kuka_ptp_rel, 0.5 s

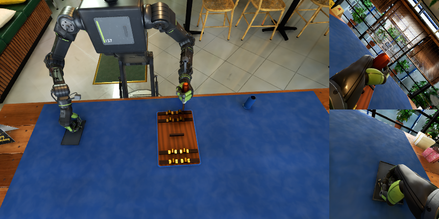R joints 0 42 -16 118 22 -66 54, 434 -260 4, 7 24 -97, 96 -28 0, 0, tips 18 39 106, 20 52 108, 6 44 69, -10 41 62, -21 40 55. L joints -32 31 13 128 -16 0 136, 409 279 204, 69 -73 5, -72 -69 -12, 0, tips 35 -64 102, 20 -37 68, 5 -36 68, -9 -32 64, -22 -30 61. Torso joints 391. Base. Camera 860 225 824, -53 0 -85, 4 100 -2

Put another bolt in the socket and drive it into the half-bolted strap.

R: PTP_REL {A1 0.97, A2 0.73, A3 0.71, A4 1.75, A5 1.38, A6 -2.36, A7 0.17}
R: GRIP(0.1)
R: SET_middle({middle_x 0.0, middle_y 0.1, middle_z -3.6})
R: SET_ring({ring_x 0.1, ring_y 0.8, ring_z -2.7})
R: SET_little({little_x -0.4, little_y 1.0, little_z -2.3})
